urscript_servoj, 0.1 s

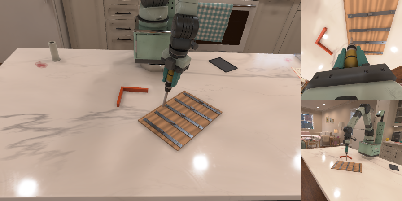R joints -21 39 -15 109 6 40 44, 437 23 173, -9 -11 -99, 63 76 -14, 31. Camera 1154 -93 649, -78 5 -62, 3 100 4
servoj([-0.3602, 0.6823, -0.2536, 1.8942, 0.1039, 0.6963, 0.7605])
rq_move(172)

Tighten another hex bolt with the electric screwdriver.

servoj([-0.3041, 0.5749, -0.1807, 2.0878, 0.1549, 0.5060, 0.6634])
rq_move(255)
